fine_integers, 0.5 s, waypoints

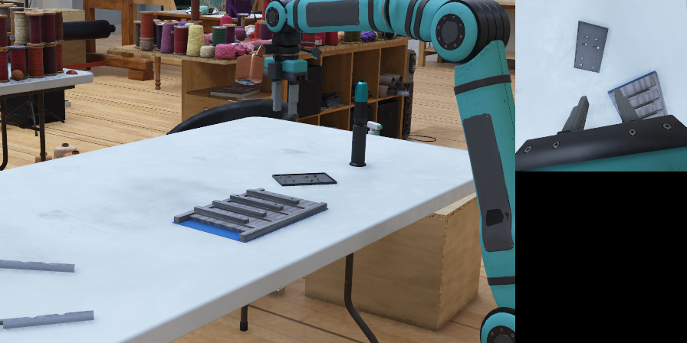R 770 -235 204, -1 0 -100, -96 28 1, 47. Base. Camera -322 1526 572, 54 -81 -25, -83 -56 2
77045,-23528,20438,18761,-25044,-106,4691,0,0,0

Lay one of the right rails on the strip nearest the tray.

78772,-9633,17637,16714,-26561,-119,4653,0,1,0
